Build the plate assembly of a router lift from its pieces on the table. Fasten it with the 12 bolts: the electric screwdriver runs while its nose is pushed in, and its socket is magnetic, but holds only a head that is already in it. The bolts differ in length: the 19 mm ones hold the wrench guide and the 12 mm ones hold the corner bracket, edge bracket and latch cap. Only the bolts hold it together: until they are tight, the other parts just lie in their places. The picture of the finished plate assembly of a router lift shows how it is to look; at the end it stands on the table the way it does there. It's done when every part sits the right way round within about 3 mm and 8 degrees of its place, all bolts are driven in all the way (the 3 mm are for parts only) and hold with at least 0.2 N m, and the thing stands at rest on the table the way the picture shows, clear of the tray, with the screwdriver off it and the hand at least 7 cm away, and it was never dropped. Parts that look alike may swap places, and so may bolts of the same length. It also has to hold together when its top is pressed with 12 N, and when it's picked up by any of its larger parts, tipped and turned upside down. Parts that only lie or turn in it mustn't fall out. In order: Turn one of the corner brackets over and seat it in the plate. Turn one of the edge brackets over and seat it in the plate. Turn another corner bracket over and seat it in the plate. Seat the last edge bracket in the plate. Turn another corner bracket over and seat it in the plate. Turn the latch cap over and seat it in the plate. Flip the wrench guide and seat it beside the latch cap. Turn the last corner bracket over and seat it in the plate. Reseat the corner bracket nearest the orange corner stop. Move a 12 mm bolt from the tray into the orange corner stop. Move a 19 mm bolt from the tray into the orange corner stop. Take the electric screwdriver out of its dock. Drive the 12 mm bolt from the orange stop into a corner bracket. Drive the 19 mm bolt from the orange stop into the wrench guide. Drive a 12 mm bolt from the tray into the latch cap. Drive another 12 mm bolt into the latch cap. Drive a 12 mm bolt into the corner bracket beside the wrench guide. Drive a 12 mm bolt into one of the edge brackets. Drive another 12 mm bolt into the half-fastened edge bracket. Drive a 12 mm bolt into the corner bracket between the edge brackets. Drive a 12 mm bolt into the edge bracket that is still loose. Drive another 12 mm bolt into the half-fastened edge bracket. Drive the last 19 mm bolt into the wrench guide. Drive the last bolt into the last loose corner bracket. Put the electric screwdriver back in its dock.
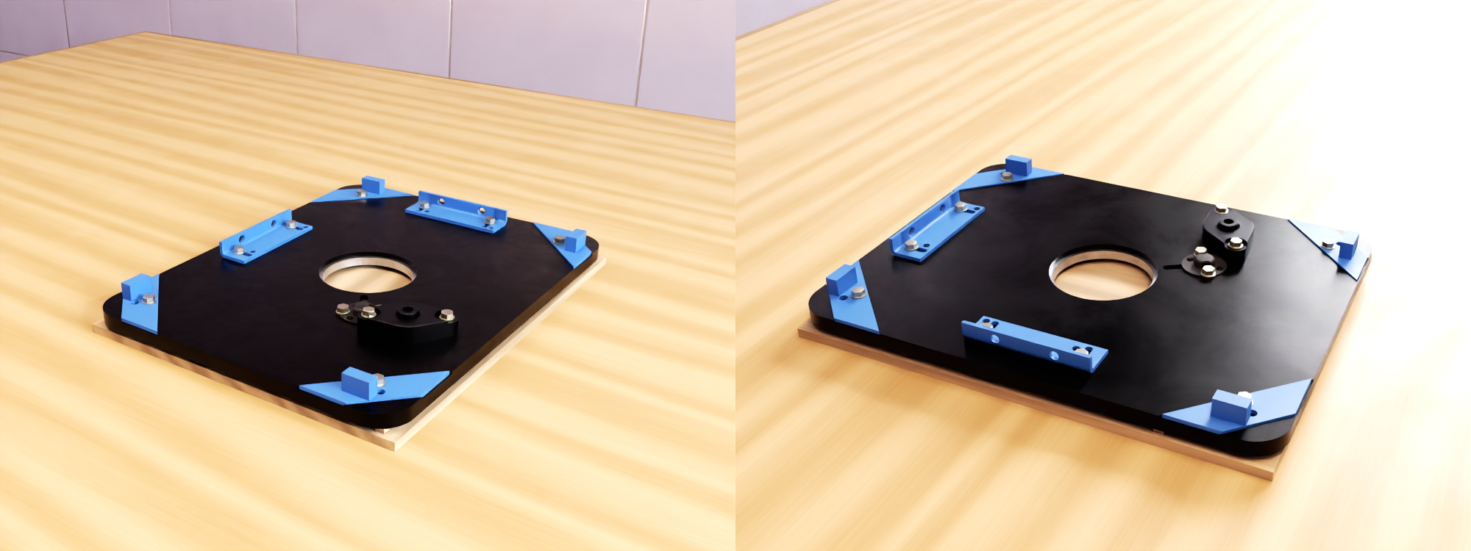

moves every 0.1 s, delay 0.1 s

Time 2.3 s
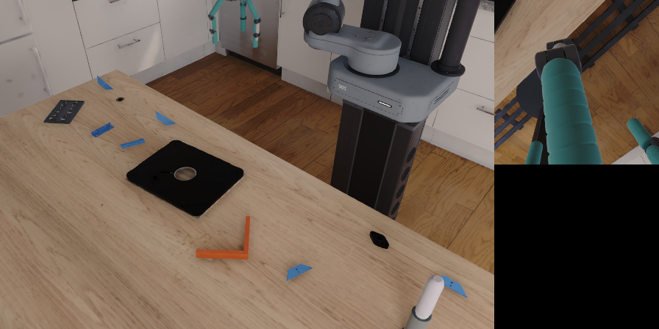C540 R494645571500600500426500567128e546549555

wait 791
R500504500e500504500
R500512500e500512500
R500520500e500521500
R500525500e501526500
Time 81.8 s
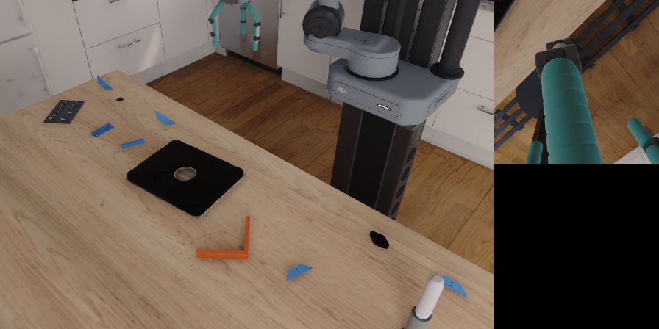C540 R494650571500600500426500567128e546553555

R500527500e501528500
R500525500e501528499
R500521500e502525499
R500514500e502519499
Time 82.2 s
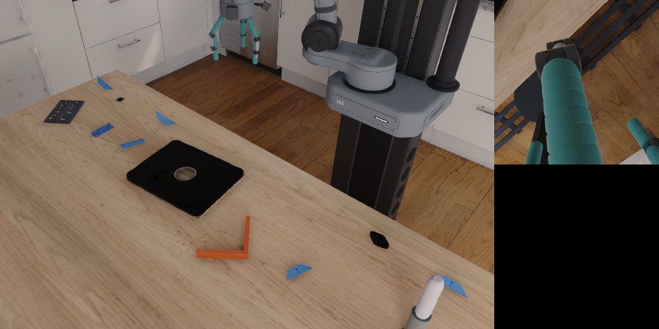C540 R494661571500600500426500567128e546563555

hold
hold
hold
hold
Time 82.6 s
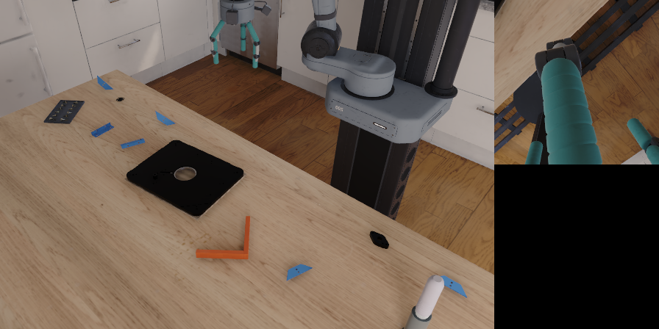C540 R494662571500600500426500567128e546566555

hold
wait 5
R500500499500500500460
R501502494500502500460
R503504487500504500460
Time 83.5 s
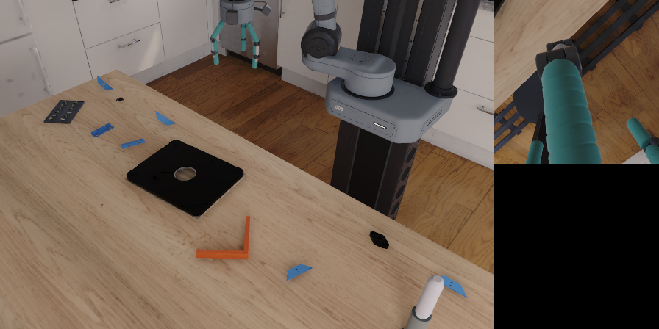C540 R494663570500600500427500568118e546566555

R505508477500507500460
R507511467500510500460
R509513457500513500460
R511513451500515500460
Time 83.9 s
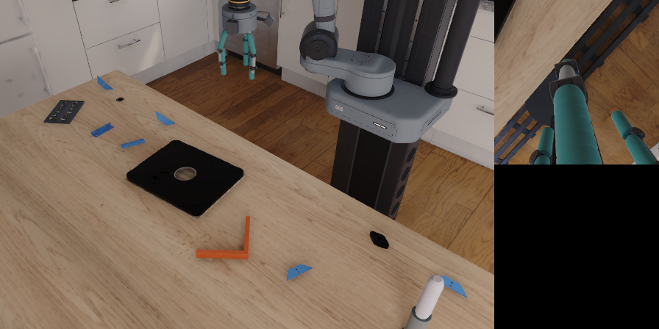C540 R497667557500600501437500578082e548565548

R512514449500516500460
R512515451499516500500
R511516451499516500500
R510515451499516500500
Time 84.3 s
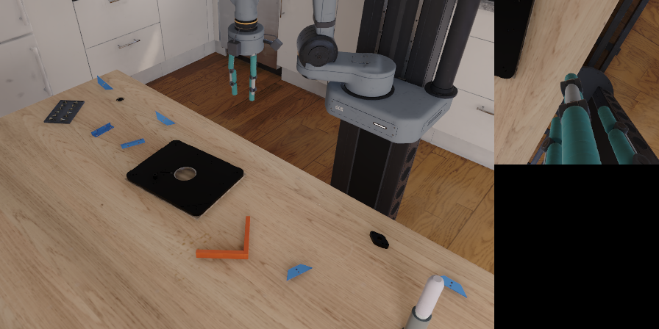C540 R502674535500600501458499591045e550565537

R510515451499516500500
R510515451500516500500
R510514451500516500500e489501478
R511514450499515500500e485501484
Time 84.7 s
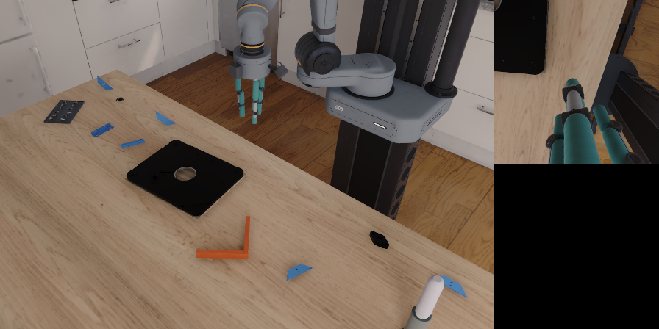C540 R506680513500600502480498598042e546565526

R511514451498515500500
R511514450498516500500e487503470
R511513447499516500500
R511513448499516500500
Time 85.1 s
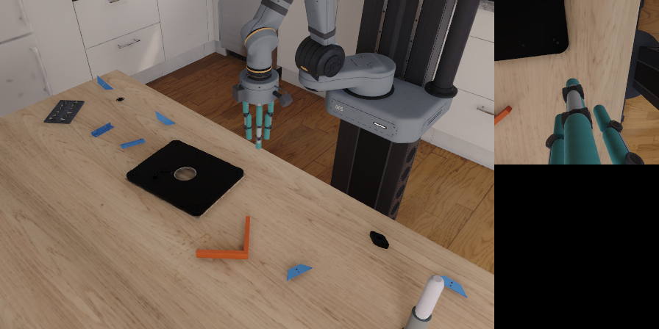C540 R511686491500600501503499600042e540566512

R511514450499516500500
R510515450499516500500
R510515450499516501500
R509515450499516501500
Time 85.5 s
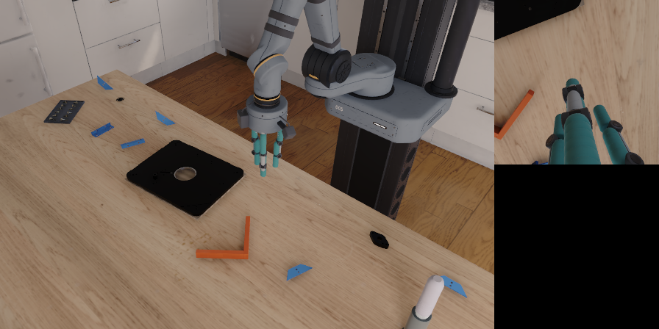C540 R515692473500600501524499597042e538569498

R510515450499516500500
R510515450499516500500
R510515449499516501500
R509515449499516501500
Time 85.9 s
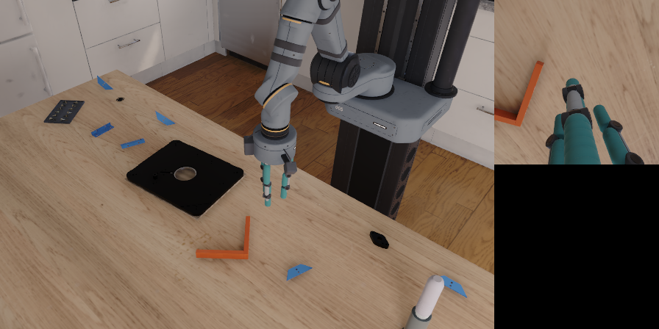C540 R519699448500600501549499587042e538576474

R508516450499515501500
R507517450499515500500
R507517450499516500500
R508516451499516501500
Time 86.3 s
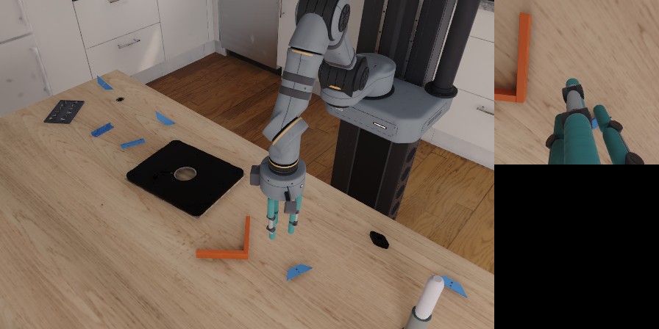C540 R523707427501600501568499573042e540586457

R509514456499514501500
R509511462498511501500
R506508473498508501500
R503505483499506500500
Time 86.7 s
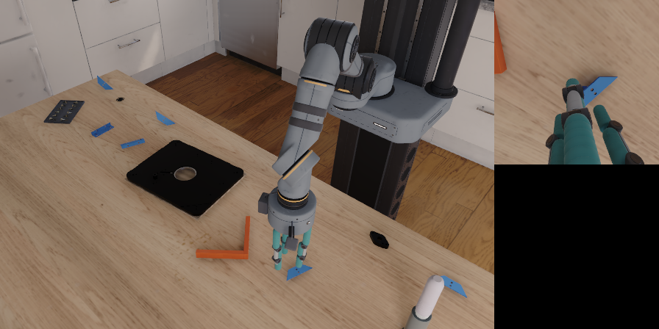C540 R527712410500600501580500560042e543594446

R501502492
hold
hold
hold
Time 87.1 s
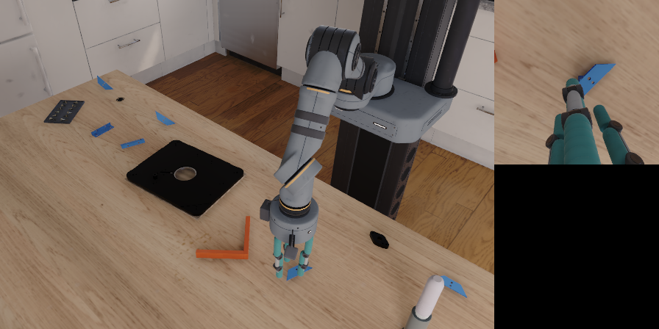C540 R527713408500600501582500558042e544596445

hold
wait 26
R500501500
R501504500
R501509501
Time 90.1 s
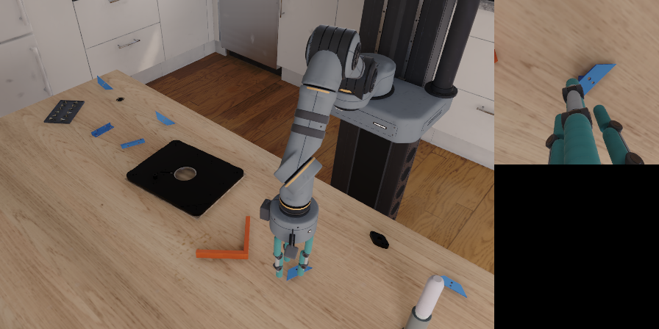C540 R527713408500600500581500558042e543596445

R502513502
R502514502500499501500
R501513501
R500510500
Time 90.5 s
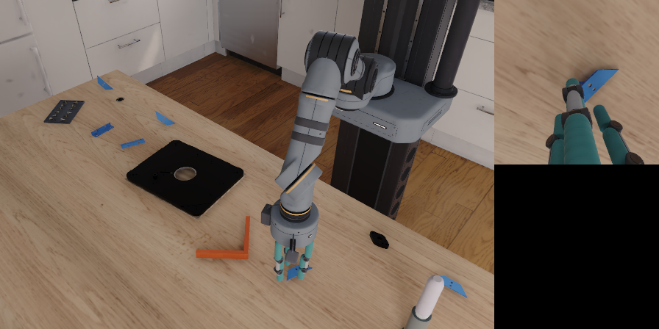C540 R527718409499600500581500559042e543599442

R499507500
hold
R500501500
R500500500499500500483
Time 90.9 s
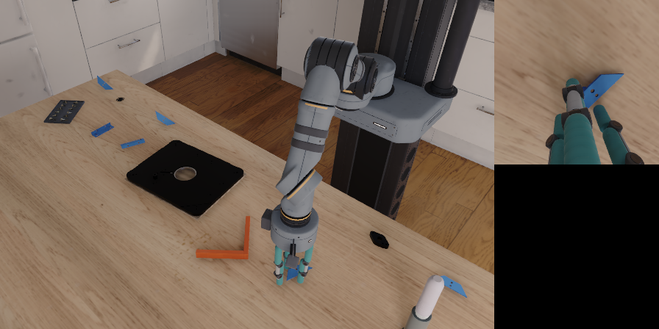C540 R527721409499600500581500559042e543600442

hold
hold
hold
hold
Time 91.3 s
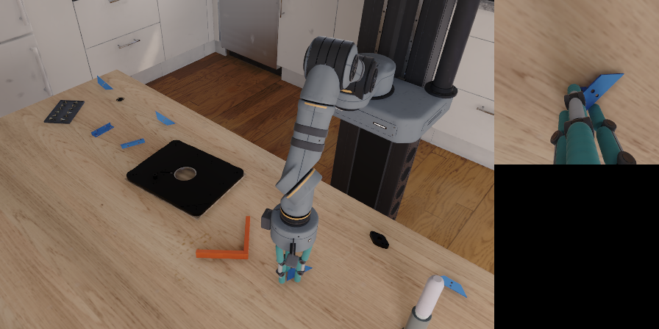C540 R527721409499600500581501559027e543600442

R500498500
R500496501
R500495501
R500496500
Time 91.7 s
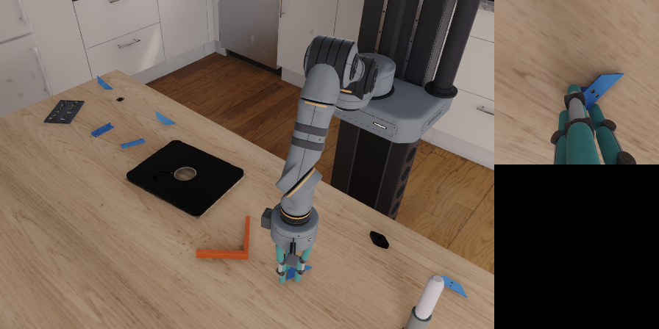C540 R527720409499600500581501559027e543599442

R500498500
R500499500
hold
hold
hold
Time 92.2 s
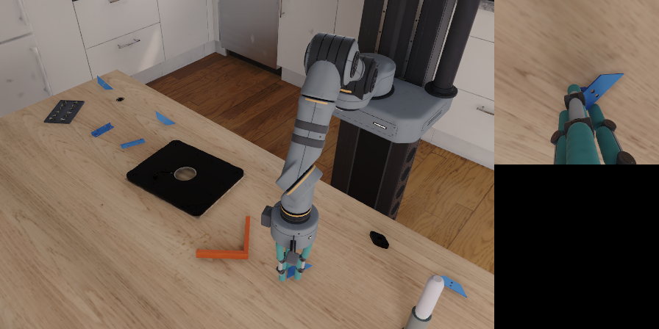C540 R527719409499600500581501559027e543598443

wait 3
R501499500501494501500
R501498500501487503500
R503497499502476506500
R504496498503466509500
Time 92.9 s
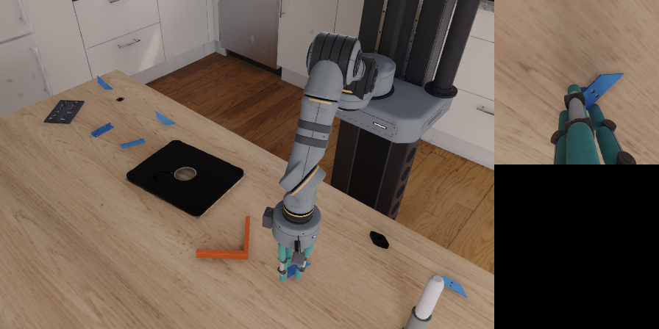C540 R528718409495600501568503573027e545598442

R504496497505460511500
R504497498507458511500
R504499499509457511500
R504500499511457511500
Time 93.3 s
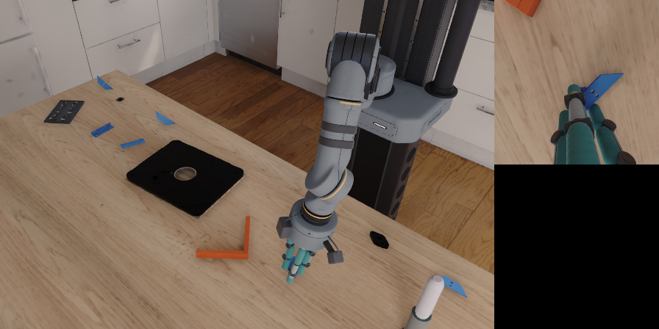C540 R529717408478598502512501599027e554596439

R505501500513458511500
R505501500514459511500
R504499502516459511500
R503497502518460511500
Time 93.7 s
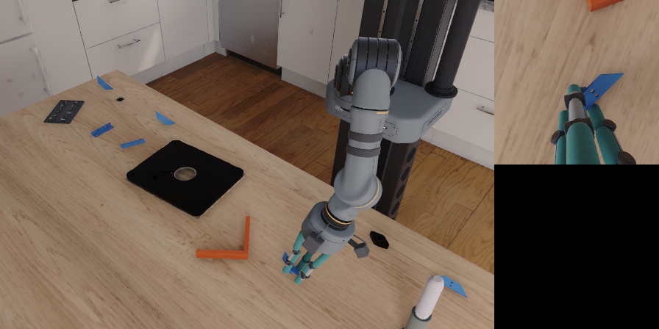C540 R531717408461592503452478585027e564598436

R503497502520461511500
R502498502522461511500
R502497503524462510500
R501497504525465510500
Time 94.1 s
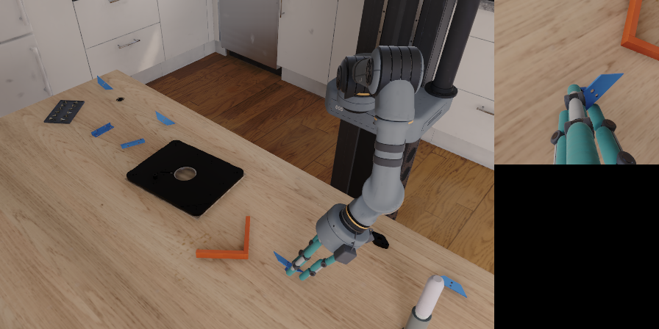C540 R532716409446584504422448534027e573601433

R501498504527465510500
R501499503529466510500
R500500503530467510500
R499501503531468510500
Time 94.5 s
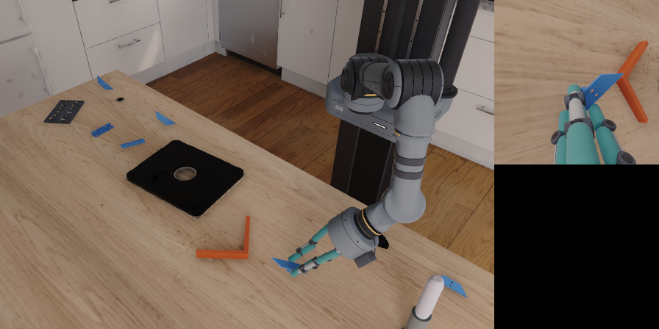C540 R532715410432573506429437469027e581607429

R498502504533470510500
R498503504534472509500
R499501502535473509500
R499499502536473509500
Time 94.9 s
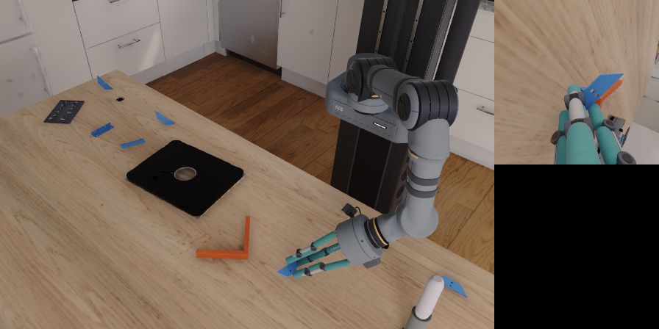C540 R532716412420560507462459417027e589616424

R499497501537475509500
R498496501538477509500
R498495500539479509500
R499493500541481509500
